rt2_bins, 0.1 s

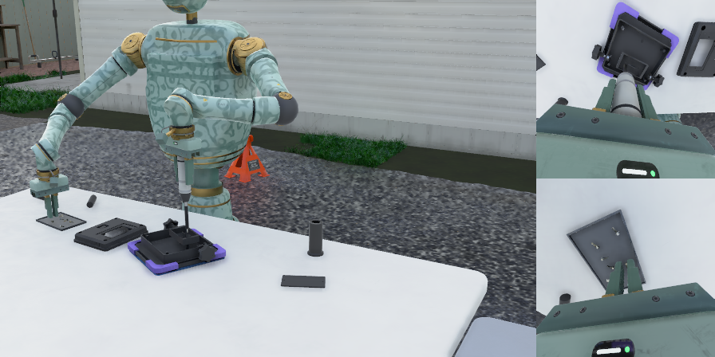R 474 -275 37, -1 -1 -100, 96 -28 -1, 8. L 454 265 232, 0 0 -100, -26 -97 0, 34. Base. Camera 1780 1327 742, -82 -49 -29, -51 86 -1

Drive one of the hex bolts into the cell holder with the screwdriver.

0 128 128 128 128 128 128 234 128 128 128 128 128 128 255 128 128 128
